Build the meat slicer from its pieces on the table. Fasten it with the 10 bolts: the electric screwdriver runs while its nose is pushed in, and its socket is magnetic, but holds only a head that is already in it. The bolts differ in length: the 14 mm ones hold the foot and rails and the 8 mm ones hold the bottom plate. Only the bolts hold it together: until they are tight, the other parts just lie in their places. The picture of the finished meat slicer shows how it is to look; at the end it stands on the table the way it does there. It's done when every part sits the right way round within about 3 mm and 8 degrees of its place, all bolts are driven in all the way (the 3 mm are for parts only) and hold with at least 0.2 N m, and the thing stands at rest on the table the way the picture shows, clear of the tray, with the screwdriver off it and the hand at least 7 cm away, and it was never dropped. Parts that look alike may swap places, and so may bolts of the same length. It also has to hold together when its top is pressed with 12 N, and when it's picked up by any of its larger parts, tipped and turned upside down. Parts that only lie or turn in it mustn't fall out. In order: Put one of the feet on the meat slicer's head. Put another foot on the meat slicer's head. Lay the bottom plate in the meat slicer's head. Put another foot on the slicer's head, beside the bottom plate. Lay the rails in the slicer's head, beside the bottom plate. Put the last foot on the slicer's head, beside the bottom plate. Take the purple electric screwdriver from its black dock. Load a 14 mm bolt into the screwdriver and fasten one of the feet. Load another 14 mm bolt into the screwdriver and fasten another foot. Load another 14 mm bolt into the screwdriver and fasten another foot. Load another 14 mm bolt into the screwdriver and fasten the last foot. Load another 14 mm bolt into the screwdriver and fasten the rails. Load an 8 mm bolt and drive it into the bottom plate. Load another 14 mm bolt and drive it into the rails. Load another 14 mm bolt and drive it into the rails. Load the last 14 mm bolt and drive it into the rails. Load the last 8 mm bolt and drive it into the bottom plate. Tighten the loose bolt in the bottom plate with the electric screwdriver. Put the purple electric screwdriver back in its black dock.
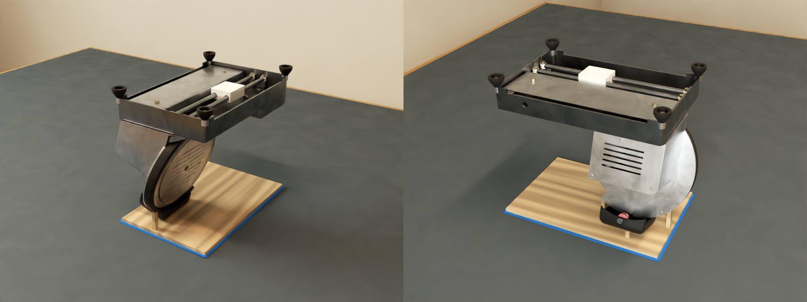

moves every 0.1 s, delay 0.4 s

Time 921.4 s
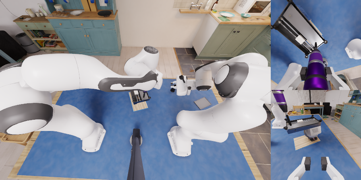C557 R580671378406528520521501598022e600563298 L520641351500600501589501454036e422562287

hold
L500504500
hold
hold
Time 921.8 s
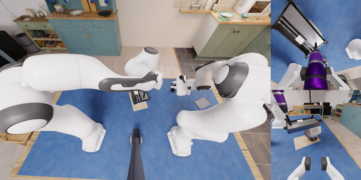C557 R580671378406528520521501598022e600563298 L520641351499600501589501454036e422562288

hold
hold
L500504500
hold
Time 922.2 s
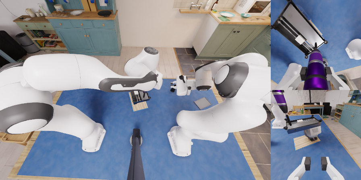C557 R580671378406528520521501598022e600563298 L521641351499600501589501454036e422562288

hold
hold
hold
L499504500
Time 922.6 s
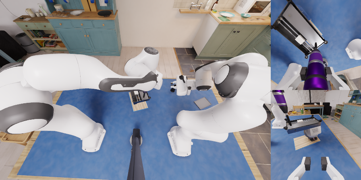C557 R580671378406528520521501598022e600563298 L521642351499600501589501454036e422562288

hold
L500504500
hold
hold
